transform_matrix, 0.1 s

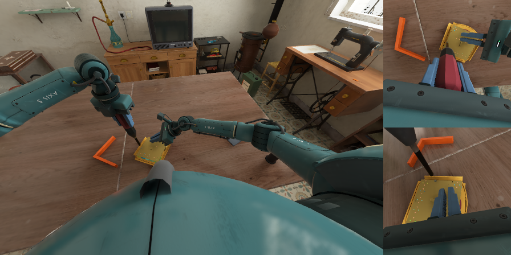R 491 103 52, 15 81 -57, 98 -19 -2, 6. L 471 169 215, 1 0 -100, -34 -94 0, 33. Base. Camera 105 -15 581, 62 -12 -77, -20 -98 0
right matrix: 0.121 0.982 0.145 0.491 0.561 -0.189 0.806 0.103 0.819 -0.016 -0.574 0.052; gripper: 0.006
left matrix: 0.941 -0.338 0.008 0.471 -0.338 -0.941 -0.005 0.169 0.009 0.001 -1.000 0.215; gripper: 0.033
base: 0.000 0.000 0.000

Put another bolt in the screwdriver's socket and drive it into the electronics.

right matrix: 0.278 0.949 0.148 0.489 0.558 -0.285 0.779 0.071 0.781 -0.135 -0.609 0.065; gripper: 0.008
left matrix: 0.941 -0.338 0.009 0.471 -0.338 -0.941 -0.005 0.169 0.010 0.001 -1.000 0.217; gripper: 0.000
